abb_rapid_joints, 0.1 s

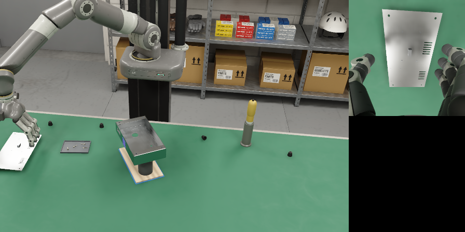R joints 38 51 -5 75 -12 63 -154, 564 -443 71, 1 -1 -100, -5 100 -1, 134, tips 0 -80 175, 30 78 178, 0 78 178, -30 78 178. Torso joints 706. Base. Camera 1731 296 1031, -82 -7 -56, -11 99 3
MoveAbsJ [38.0,51.1,-5.4,74.6,-11.6,63.0,-154.3], vmax, fine, tool0;
g_MoveTo 134.5;
Set_thumb [0.0,-79.9,175.5];
Set_index [30.3,77.9,178.4];
Set_middle [0.0,77.9,178.4];
Set_ring [-30.3,77.9,178.4];
Set_torso [705.7];
Set_base [0.0,0.0,0.0];

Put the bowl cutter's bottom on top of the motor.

MoveAbsJ [37.3,52.0,-6.0,75.9,-10.7,60.5,-153.4], vmax, fine, tool0;
g_MoveTo 135.1;
Set_thumb [0.0,-79.9,175.4];
Set_index [30.3,78.3,178.3];
Set_middle [0.0,78.3,178.3];
Set_ring [-30.3,78.3,178.3];
